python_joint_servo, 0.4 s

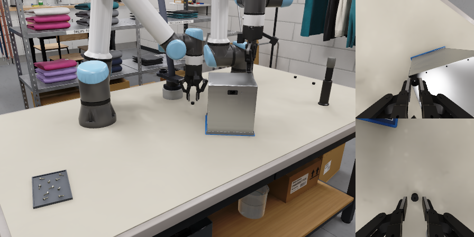R joints 62 9 131 140 90 -88, 142 12 42, 0 -2 -100, -50 -87 1, 32. L joints 28 -1 110 108 90 58, 403 82 225, 0 0 -100, 50 -87 0, 15. Camera 1220 -866 521, -74 54 -39, 59 81 0
right.servo_j([1.078, 0.163, 2.283, 2.445, 1.575, -1.541])
right.gripper.move(0.032)
left.servo_j([0.495, -0.022, 1.912, 1.888, 1.570, 1.020])
left.gripper.move(0.015)

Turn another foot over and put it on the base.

right.servo_j([1.075, 0.186, 2.292, 2.479, 1.570, -1.544])
right.gripper.move(0.025)
left.servo_j([0.495, -0.018, 1.923, 1.904, 1.570, 1.019])
left.gripper.move(0.011)
